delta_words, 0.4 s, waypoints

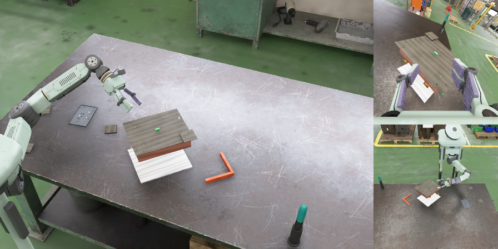R -242 1185 1375, 69 48 -55, -41 -36 -84, 74. Base. Camera 1448, -1 69 73, 100 1 0

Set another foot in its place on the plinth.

R left 157 down 58 near 2 tipaway 10 ccw 1 tipleft 16 B500500500
